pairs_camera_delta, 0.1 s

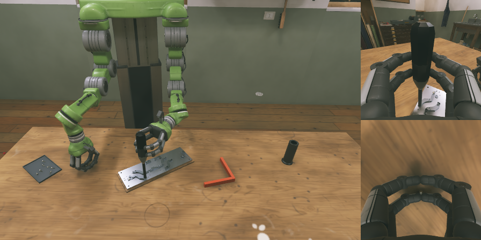R -401 205 976, 8 86 50, -53 46 -72, 0, tips 18 -6 130, 18 6 130, -18 6 131, -18 -7 131. L -139 106 829, -52 55 -65, -85 -29 44, 27, tips 19 22 147, 18 -21 145, -18 -21 145, -18 22 146. Base. Camera 717, 1 -84 -55

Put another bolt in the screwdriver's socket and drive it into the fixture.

R: position x=+0 y=+4 z=+2 rotation rx=-0.1 ry=-0.1 rz=+0.0 thumb thumb_x=+0 thumb_y=+1 thumb_z=-1 index index_x=+0 index_y=-4 index_z=-2 middle middle_x=+0 middle_y=-5 middle_z=-2 ring ring_x=+0 ring_y=+5 ring_z=-2 | L: position x=+0 y=+4 z=+3 rotation rx=+0.3 ry=+0.1 rz=+0.1 grip=-14 thumb thumb_x=-1 thumb_y=-31 thumb_z=-16 index index_x=+0 index_y=+42 index_z=-24 middle middle_x=+0 middle_y=+41 middle_z=-23 ring ring_x=+0 ring_y=-43 ring_z=-25
